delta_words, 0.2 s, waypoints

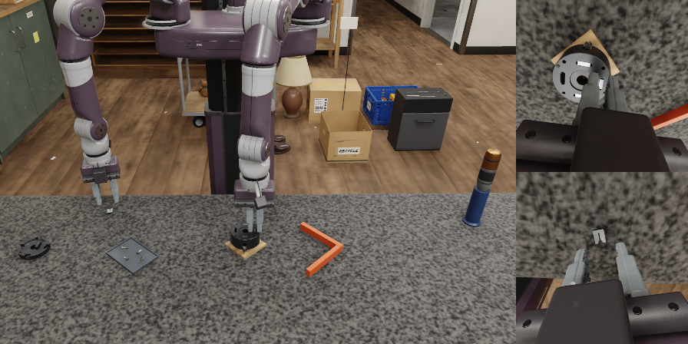R -430 710 1008, 0 100 0, -97 0 -26, 36. L -9 683 851, 0 100 0, 100 0 -2, 12. Base. Camera 748, 0 53 85, 100 0 0

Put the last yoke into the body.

R up 1 tipnear 1 tipleft 1 close 9 L right 0 tipaway 0 B500500500
